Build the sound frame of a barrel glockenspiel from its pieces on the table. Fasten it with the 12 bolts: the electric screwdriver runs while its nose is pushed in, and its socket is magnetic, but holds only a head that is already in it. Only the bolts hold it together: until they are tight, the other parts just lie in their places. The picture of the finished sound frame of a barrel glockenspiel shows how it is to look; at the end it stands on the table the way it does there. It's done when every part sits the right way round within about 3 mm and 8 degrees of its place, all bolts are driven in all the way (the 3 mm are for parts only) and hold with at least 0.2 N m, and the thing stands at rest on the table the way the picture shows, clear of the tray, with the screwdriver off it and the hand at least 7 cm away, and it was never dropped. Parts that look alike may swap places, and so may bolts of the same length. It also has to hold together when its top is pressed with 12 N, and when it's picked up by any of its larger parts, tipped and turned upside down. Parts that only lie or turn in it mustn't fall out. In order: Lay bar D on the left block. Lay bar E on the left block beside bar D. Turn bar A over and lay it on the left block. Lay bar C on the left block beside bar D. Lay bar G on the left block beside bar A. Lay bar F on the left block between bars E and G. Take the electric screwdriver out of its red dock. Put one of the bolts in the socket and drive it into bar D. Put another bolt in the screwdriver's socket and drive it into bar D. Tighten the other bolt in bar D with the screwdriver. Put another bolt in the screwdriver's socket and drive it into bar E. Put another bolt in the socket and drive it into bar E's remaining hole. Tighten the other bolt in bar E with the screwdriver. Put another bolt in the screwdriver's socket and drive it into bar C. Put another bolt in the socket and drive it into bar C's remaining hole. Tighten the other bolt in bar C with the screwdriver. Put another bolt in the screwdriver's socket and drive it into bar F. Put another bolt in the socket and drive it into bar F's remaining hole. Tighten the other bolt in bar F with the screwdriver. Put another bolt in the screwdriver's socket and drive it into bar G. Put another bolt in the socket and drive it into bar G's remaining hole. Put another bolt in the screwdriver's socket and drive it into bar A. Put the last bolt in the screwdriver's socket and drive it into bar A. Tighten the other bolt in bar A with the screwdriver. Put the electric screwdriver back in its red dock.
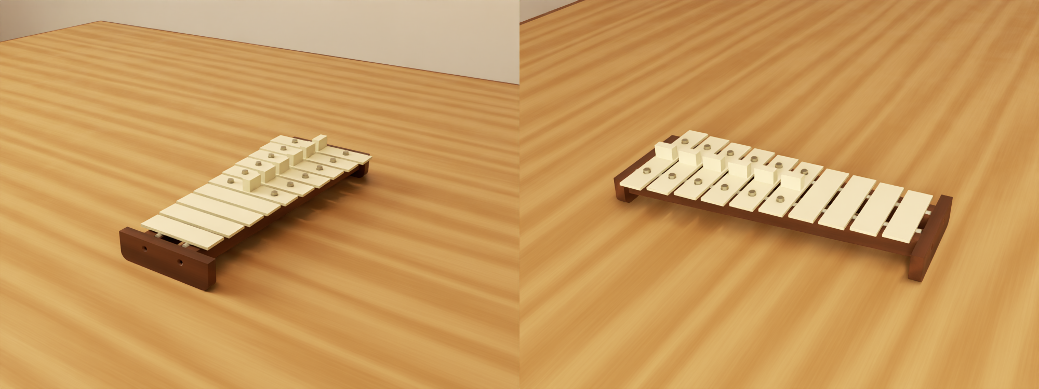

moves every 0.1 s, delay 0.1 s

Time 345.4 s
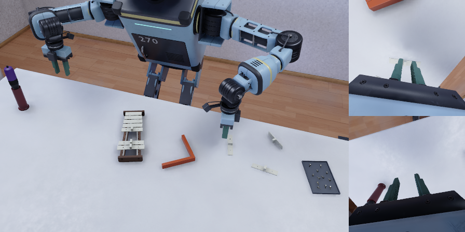C542 R381702542500600500594500467040e346670607 L557730475499600500514500599022e613659525

L505516499
L502512500
L500508500500500500500
hold
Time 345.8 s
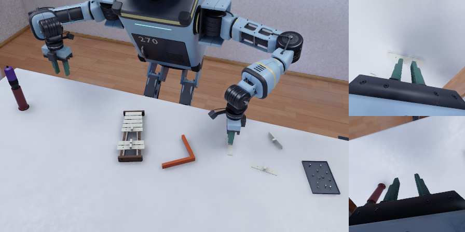C542 R381702542500600500594500467040e346670607 L559737475500600500511500599022e613661525

hold
hold
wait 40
L501502500
L501506499
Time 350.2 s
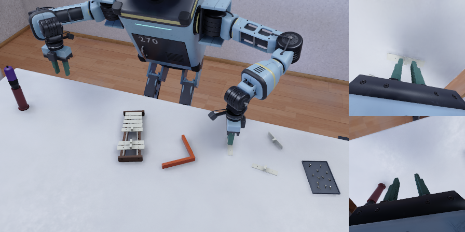C542 R381702542500600500594500467040e346670607 L559737475500600500511500599022e613661525

L501509499
L501510499
L501507499
hold
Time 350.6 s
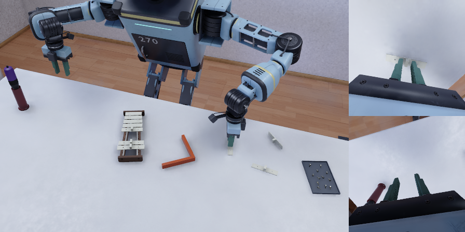C542 R381702542500600500594500467040e346670607 L560741474500600500511500599022e613662524

L500501500
L500501500500500500478
hold
hold
